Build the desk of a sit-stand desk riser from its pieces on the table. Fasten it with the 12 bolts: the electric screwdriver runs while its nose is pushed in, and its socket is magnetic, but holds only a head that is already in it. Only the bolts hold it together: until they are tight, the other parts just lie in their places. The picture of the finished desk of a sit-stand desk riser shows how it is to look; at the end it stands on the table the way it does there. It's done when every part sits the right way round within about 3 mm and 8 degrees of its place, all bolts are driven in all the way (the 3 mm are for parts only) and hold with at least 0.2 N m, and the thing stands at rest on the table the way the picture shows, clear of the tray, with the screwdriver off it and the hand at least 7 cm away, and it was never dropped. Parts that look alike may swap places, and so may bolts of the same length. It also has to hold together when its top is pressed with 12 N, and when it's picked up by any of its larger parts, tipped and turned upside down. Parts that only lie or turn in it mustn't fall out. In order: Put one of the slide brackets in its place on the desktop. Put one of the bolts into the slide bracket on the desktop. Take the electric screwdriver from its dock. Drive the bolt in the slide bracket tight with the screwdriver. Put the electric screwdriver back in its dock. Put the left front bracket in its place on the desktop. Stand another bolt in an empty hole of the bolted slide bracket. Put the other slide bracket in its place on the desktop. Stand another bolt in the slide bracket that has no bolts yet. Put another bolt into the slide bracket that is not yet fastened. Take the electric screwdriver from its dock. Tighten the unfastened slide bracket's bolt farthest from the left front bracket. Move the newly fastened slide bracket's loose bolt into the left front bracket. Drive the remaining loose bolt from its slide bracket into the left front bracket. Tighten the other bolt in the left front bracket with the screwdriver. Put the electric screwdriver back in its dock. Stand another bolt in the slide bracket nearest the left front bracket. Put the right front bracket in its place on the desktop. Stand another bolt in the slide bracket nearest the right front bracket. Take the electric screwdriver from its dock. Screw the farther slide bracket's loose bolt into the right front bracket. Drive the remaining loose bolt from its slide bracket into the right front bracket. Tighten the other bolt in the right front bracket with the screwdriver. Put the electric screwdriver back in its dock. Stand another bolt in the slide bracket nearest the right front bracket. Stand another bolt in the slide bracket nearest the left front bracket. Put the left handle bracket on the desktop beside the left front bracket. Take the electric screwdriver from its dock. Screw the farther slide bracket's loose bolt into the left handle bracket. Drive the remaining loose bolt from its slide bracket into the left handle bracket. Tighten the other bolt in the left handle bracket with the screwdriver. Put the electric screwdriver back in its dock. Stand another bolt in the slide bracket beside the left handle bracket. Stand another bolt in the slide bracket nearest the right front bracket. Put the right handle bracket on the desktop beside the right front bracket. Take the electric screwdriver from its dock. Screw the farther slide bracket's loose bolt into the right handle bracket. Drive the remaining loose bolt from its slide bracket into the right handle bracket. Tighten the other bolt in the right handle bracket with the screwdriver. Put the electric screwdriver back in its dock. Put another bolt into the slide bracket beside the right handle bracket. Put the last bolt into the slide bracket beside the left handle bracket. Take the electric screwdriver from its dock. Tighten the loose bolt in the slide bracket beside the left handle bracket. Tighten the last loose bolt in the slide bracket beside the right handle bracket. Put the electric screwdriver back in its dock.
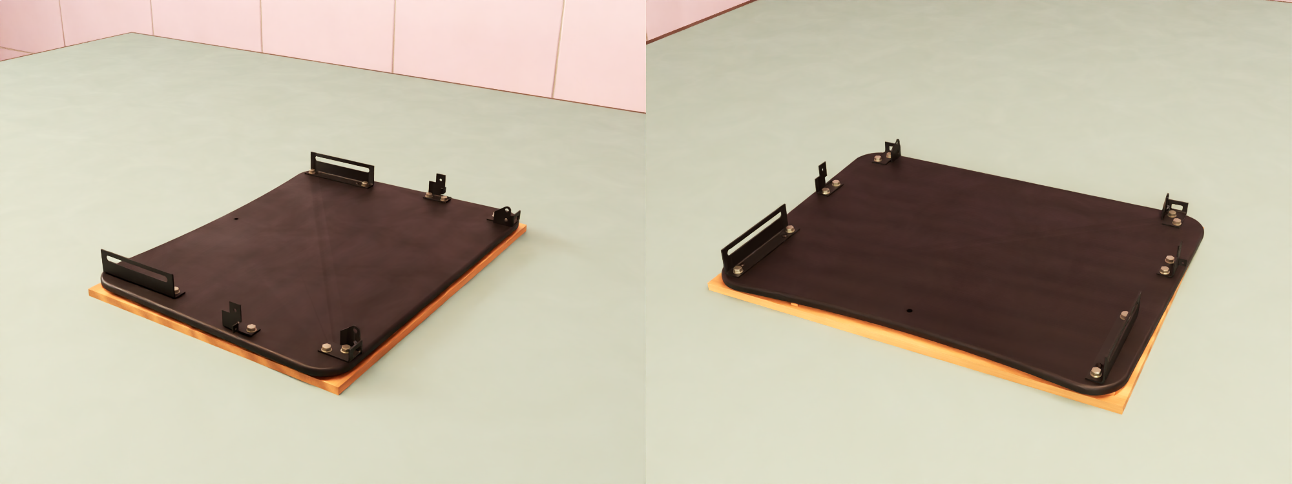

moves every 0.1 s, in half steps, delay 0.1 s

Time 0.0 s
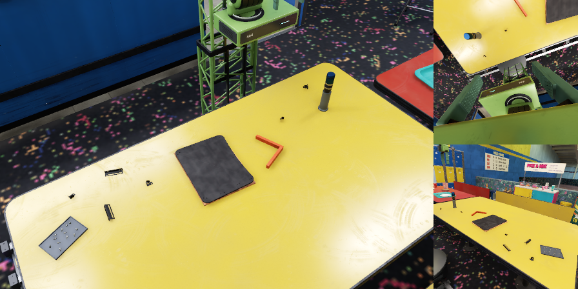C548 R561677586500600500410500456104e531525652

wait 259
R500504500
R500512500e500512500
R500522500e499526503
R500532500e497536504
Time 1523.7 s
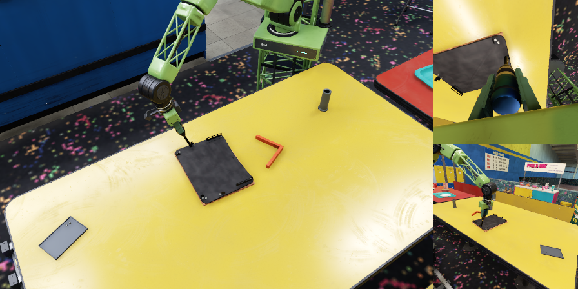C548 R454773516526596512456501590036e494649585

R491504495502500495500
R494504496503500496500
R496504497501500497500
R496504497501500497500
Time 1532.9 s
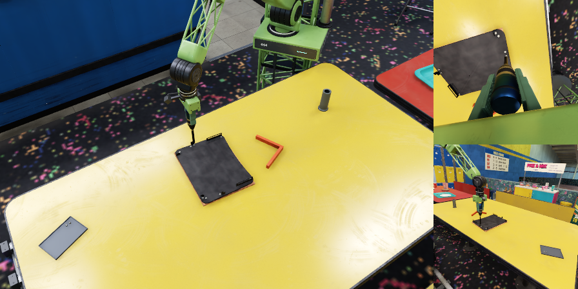C548 R465767521499600500455500589036e512627594

R500514504
R501510502
R500506500
R500504500
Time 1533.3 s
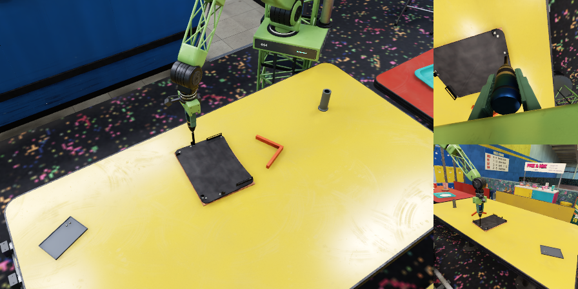C548 R465770521499600500455500589036e511629593

R500502500
R500504500
R500502500
R500506500
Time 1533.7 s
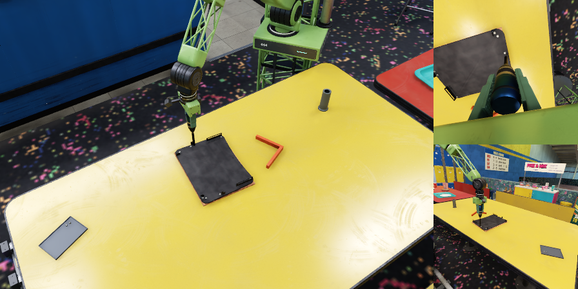C548 R465771521500600500455500589036e510629592

R502508499
R500508500
hold
R500506500
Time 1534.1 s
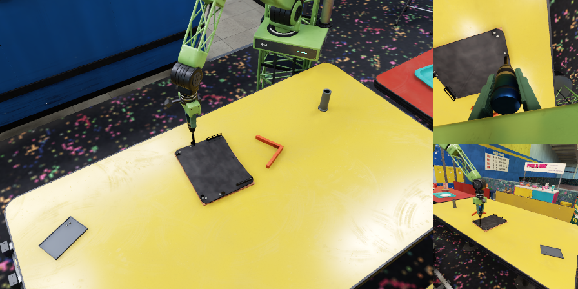C548 R465772521499600500455500589036e510630592

hold
R500506500
hold
hold
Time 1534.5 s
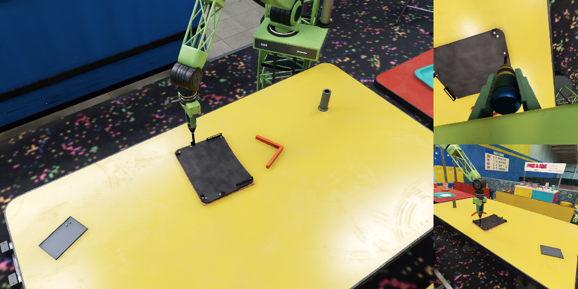C548 R465772521499600500455500589036e510630592

R500506500
hold
hold
R500506500
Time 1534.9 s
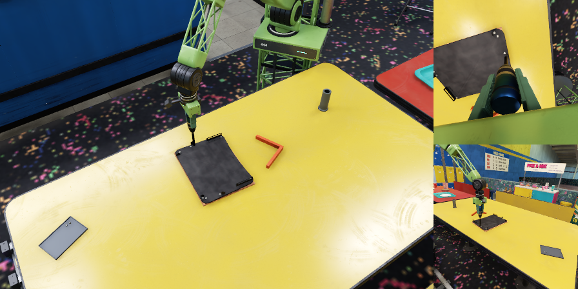C548 R465772521500600500455500589036e510630592

hold
hold
R500506500
hold
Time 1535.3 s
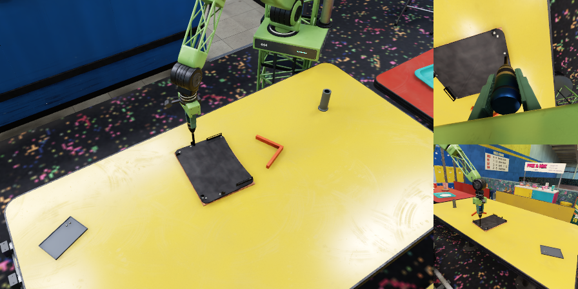C548 R465772521500600500455500589036e510630592

hold
hold
hold
R500506500
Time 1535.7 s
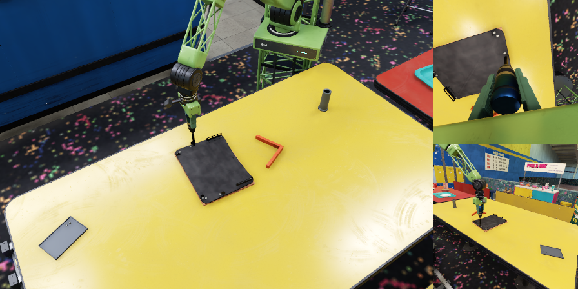C548 R465772521500600500455500589036e510630592

hold
hold
hold
R500506500
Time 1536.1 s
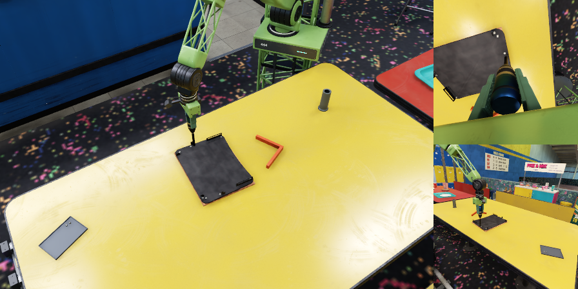C548 R465772521499600500455500589036e510630592

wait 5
R500502500
R498500501
R500498500
hold
hold
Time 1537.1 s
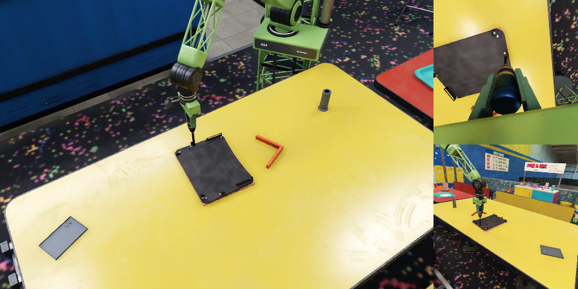C548 R465772521500600500455500589036e510630592

hold
hold
hold
hold
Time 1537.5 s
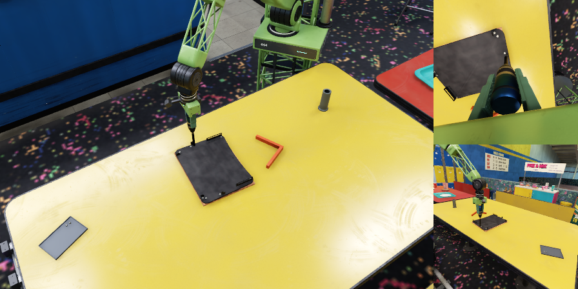C548 R465772521499600500455500589036e510630592

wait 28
R498504501
R497502499
R495502498
R495502498502500499500
R492502497501500497500
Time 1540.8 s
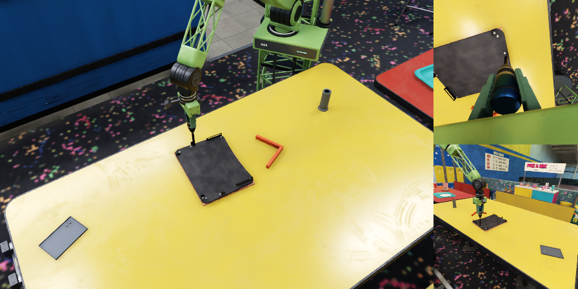C548 R465772521500600500455500589036e510630592

R491502495501500497500
R489502496501500497500
R488504494501500497500
R488504494501502497500
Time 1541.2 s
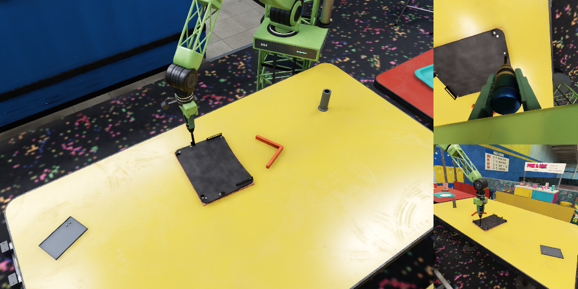C548 R464772520505600502455501589036e508632591

R488504493503502496500
R486504493503500496500
R485504492503500496500
R485504492503500496500
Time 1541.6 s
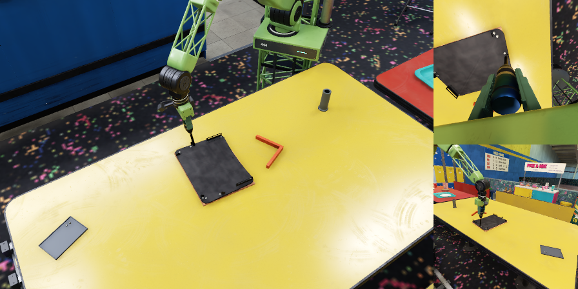C548 R462772519511599505456501590036e504636590

R486506493503500496500
R486504493502500495500
R486504493502500495500
R486504493502500495500
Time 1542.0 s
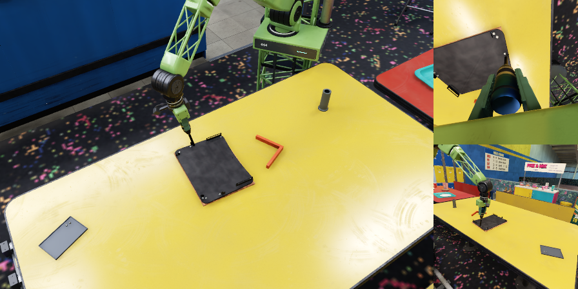C548 R459772518517598508456501590036e501640588

R488504494502500495500
R488504494502500495500
R490506494504500494500
R488506494504500494500
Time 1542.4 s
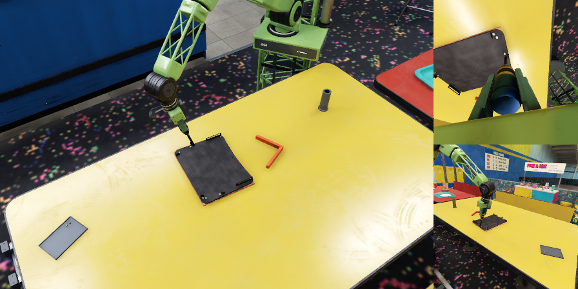C548 R457773517524596511456501590035e497645586

R490506494502500495500
R491506495502500495500
R493504495503500496500
R494504496501500497500
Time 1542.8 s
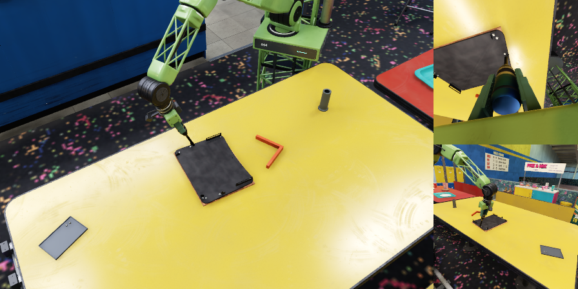C548 R455773516530594515455500590035e493651584

R496504497501500497500
R497504499501500497500
R499504498501500497500
hold
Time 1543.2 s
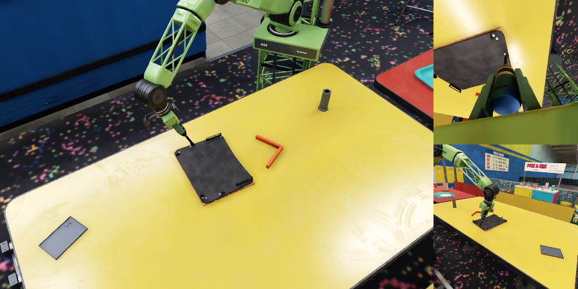C548 R454774516533593516455500590035e492654583

R500504500501500497500
hold
R503502501
R503498501
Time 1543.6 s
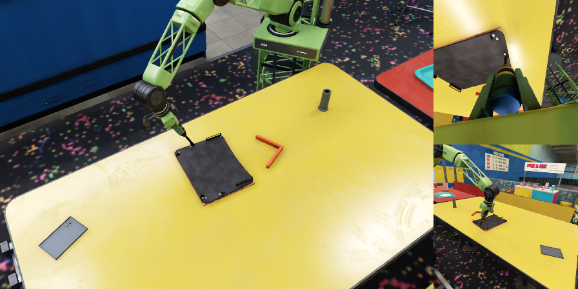C548 R454774516535592517455500590035e491655583

R500496500
R500494500
R501492497
R502488495
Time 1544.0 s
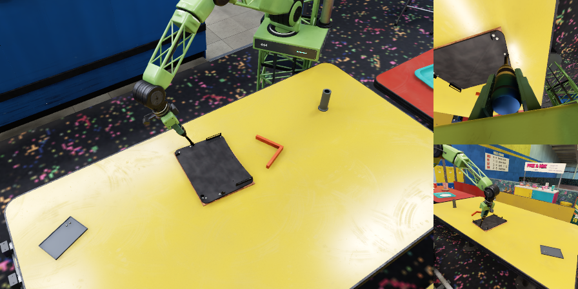C548 R454774516534592517455500589035e491655583

R503490492
R501492493
hold
hold
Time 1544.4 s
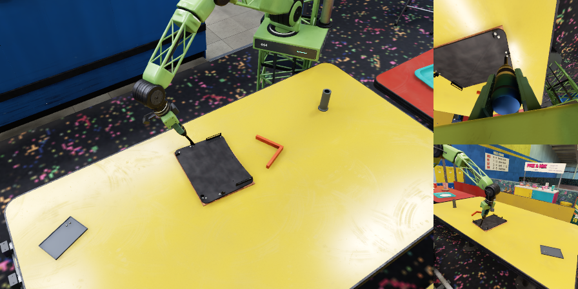C548 R455772514535592517455500589035e492655583

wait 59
R500496500
R497488499
R494474496
R494456496
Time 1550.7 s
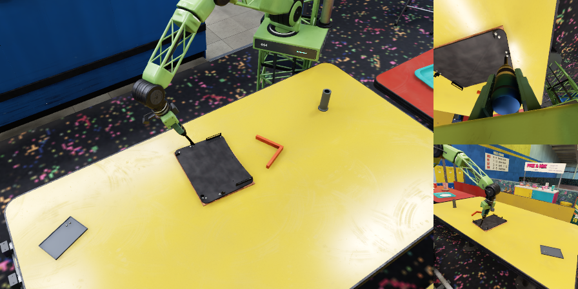C548 R454771514535592517455500589035e492654583

R496442497
R497434499
R500436500
R503448501
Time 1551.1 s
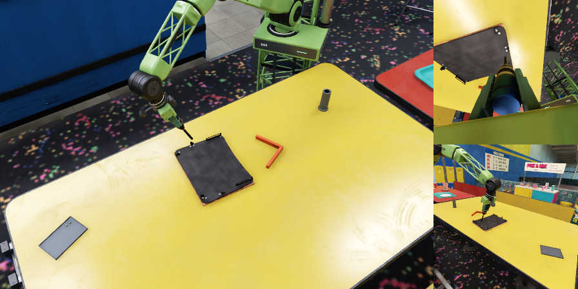C548 R453760513535592517455500589035e493650585

R503462501
R500478500
hold
hold
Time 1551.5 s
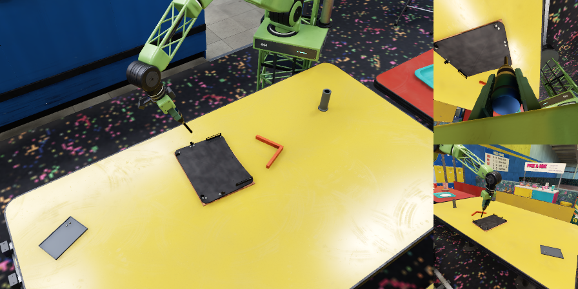C548 R454751514535592517455500590035e495646587

hold
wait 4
B499500500
B494504501
B485511502
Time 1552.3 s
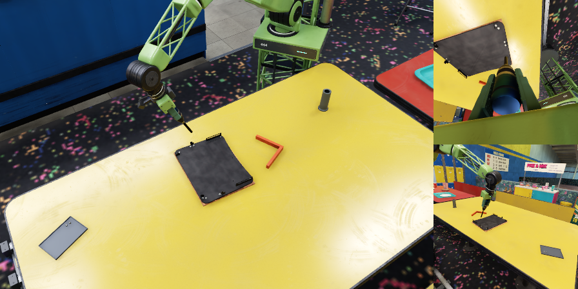C548 R454751514535592517455500589035e494646587

B474518503
B465525504
B458531505
B452534507
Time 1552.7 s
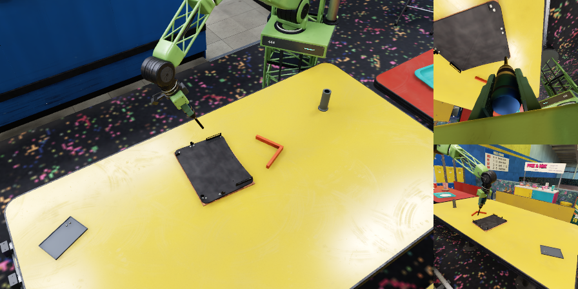C548 R468751520535592517454500589035e506646593

B449536507
B448538507
B449539507
B452537506
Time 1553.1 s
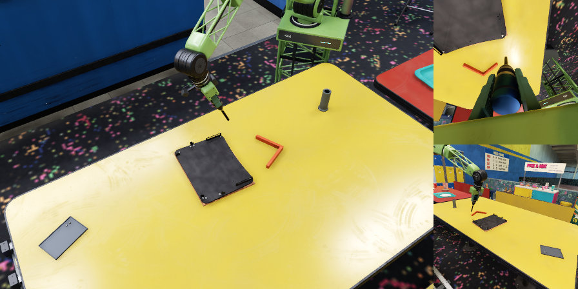C548 R496751532534592518453500588035e531646605

B456533505
B463528505
B471522504
B480515503
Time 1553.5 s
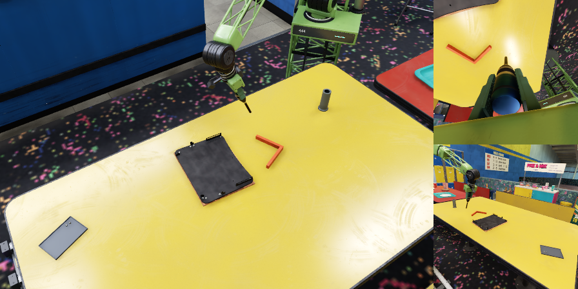C548 R519751542534592518451500587035e554646617

B490508501
hold
hold
hold
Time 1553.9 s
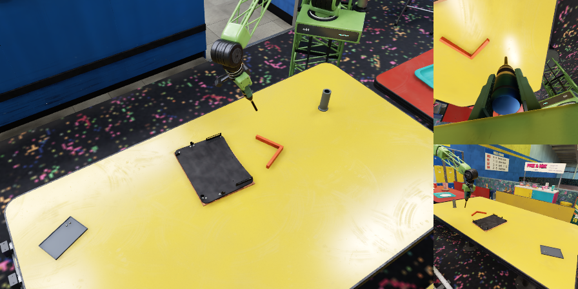C548 R523751544534592519451500587035e561646620

hold
hold
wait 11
R505492502
R516482506496498502500
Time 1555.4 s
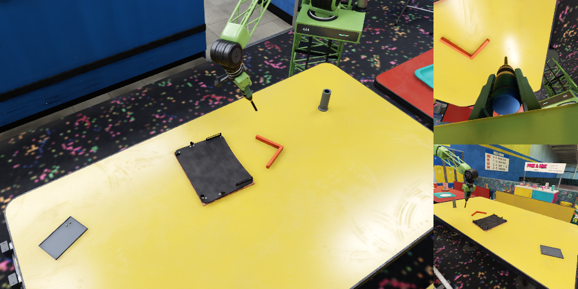C548 R523751544534592519451500587035e560646620

R530468512494494505500
R547460520493490508500
R561456526493488508500
R570454531490488507500
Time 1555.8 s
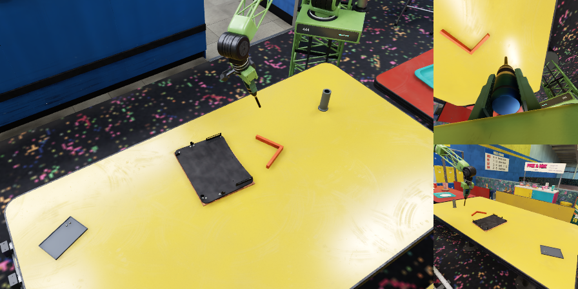C548 R529746547530594516447502585035e567637624

R573456532488488508500
R576458530489488510500
R580464528491486509500
R578468529491486509500
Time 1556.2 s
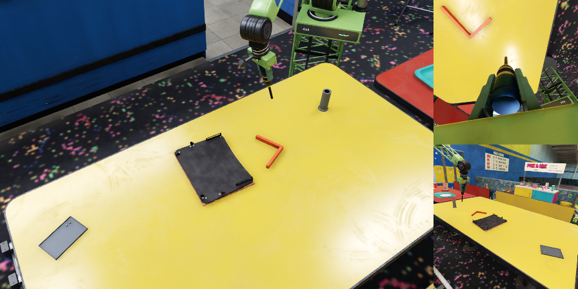C548 R545737553522597511440505579035e581620634

R579472531491486509500
R582476532490486507500
R584480533492486506500
R584482533493486508500
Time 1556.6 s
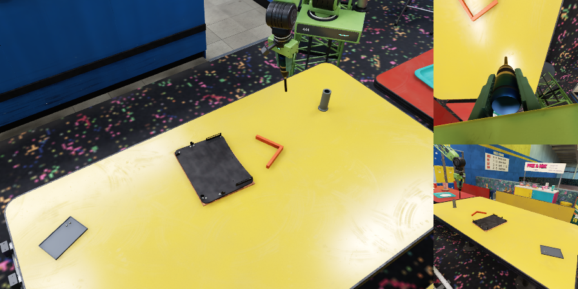C548 R563732560515599506431506572035e595607643

R584488533493486508500
R585494535493486508500
R583502534494484505500
R583508534495484504500
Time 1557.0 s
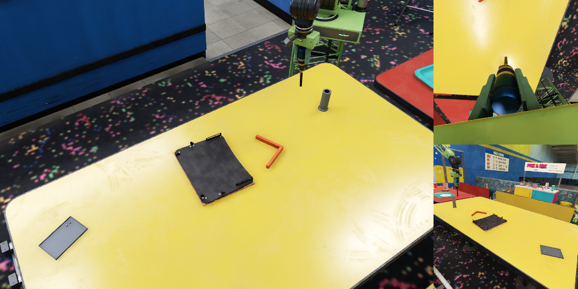C548 R581730567508600501423505564035e608597652

R583514534496486506500
R586516532496486506500
R584518533498486505500
R577522532500486504500
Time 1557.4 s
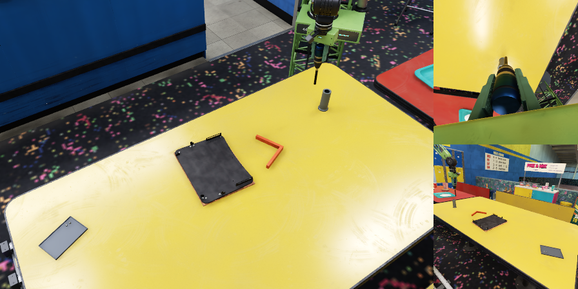C548 R600733574503600498416504555035e619592658

R569524529500488504500
R559526525502490504500
R539526517
R519526507500498500500
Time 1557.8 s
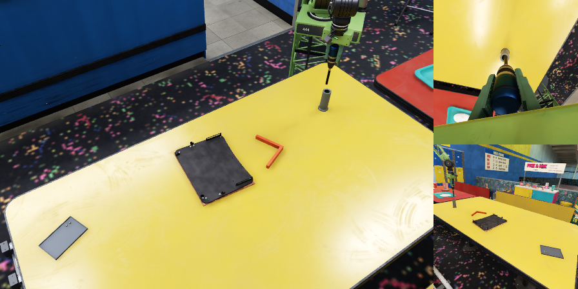C548 R615739580500600498412500547035e627591659

R504520505500498500500
hold
hold
hold
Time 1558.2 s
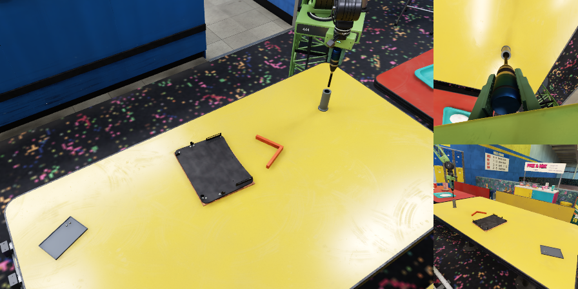C548 R617743582499600498411500545035e628592656

hold
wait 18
R500502500
R499514498
R496530497
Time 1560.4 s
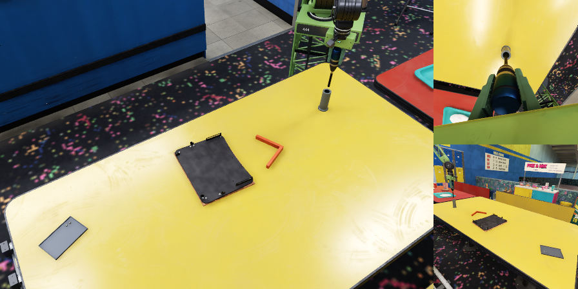C548 R617743582499600498411500546035e628592656

R497548499
R498560501
R498564501
R498564501
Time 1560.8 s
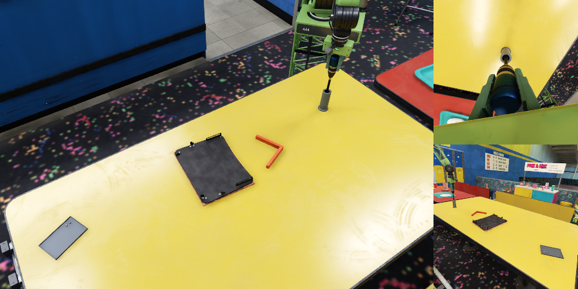C548 R617753581499600499411500546035e627597649

R498564501
R501562502
R501548502
R501534502
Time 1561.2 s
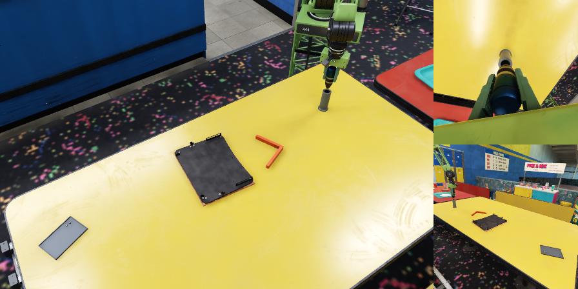C548 R616768581499600499411500546035e625604638

R500522500
R502514499
R502506499
hold
